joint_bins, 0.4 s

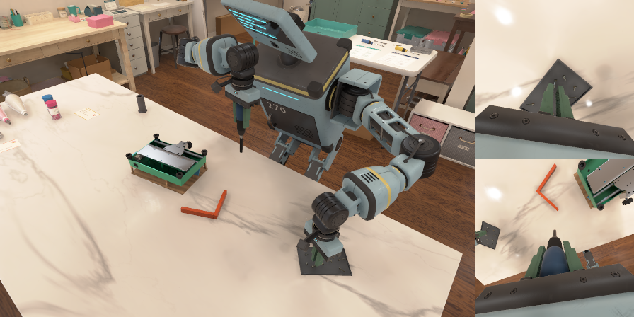R joints 144 6 -82 84 -68 102 -87, 450 36 312, 0 0 -100, -17 -98 0, 34. L joints 122 60 -103 87 -89 78 2, 549 415 35, -1 0 -100, -42 -91 0, 7. Torso joints 341. Base. Camera 1126 597 827, -61 -52 -60, -65 76 1

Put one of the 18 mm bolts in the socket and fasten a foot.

128 128 128 128 128 128 128 0 127 128 128 127 128 127 130 20 128 128 128 128
